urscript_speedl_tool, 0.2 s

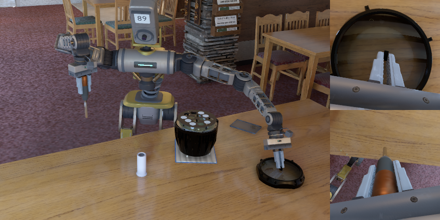R -325 633 1487, 0 100 -1, -69 -1 -72, 31. L 531 946 1414, 11 82 -55, -98 0 -20, 8. Base. Camera 991, 1 44 90, 100 -2 0

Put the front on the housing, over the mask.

speedl(in_tool([0.000, 0.000, 0.000, 0.00, 0.00, 0.00]), a=5) # right
rq_move(255) # right
speedl(in_tool([0.028, 0.006, -0.058, -0.07, 0.00, 0.12]), a=5) # left
rq_move(254) # left
set_base([0.000, 0.000, 0.00])
